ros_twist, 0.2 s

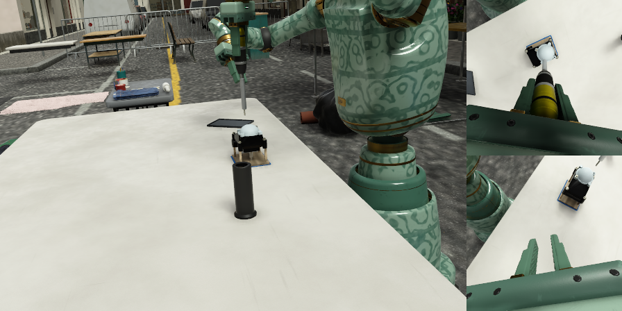R 447 -135 187, -13 58 -80, 78 57 28, 23. L 492 143 307, 3 -2 -100, 60 80 0, 31. Base. Camera 720 1387 428, -14 -94 -31, -98 17 -8

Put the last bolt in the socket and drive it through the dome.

right_twist: {linear: {x: -0.057, y: -0.099, z: 0.058}, angular: {x: -0.95, y: -0.51, z: 0.57}}
right_gripper: {position: 0.020}
left_twist: {linear: {x: 0.047, y: 0.113, z: -0.061}, angular: {x: -0.03, y: 0.00, z: -0.27}}
left_gripper: {position: 0.021}
cmd_vel: {linear: {x: 0.000, y: 0.000}, angular: {z: 0.00}}
